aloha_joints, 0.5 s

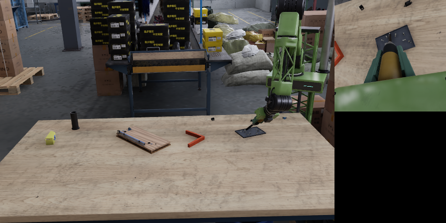R joints -6 53 112 -35 56 -4, 688 -53 93, -46 -54 -71, -69 72 -10, 34. Torso joints 700. Base. Camera 2423 353 845, -81 -45 -37, -48 88 -3
[-0.102, 0.930, 1.953, -0.620, 0.982, -0.063, 0.32, 0.700, 0.000, 0.000, 0.000]

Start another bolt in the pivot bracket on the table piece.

[-0.100, 0.923, 1.967, -0.620, 0.956, -0.624, 0.22, 0.700, 0.000, 0.000, 0.000]
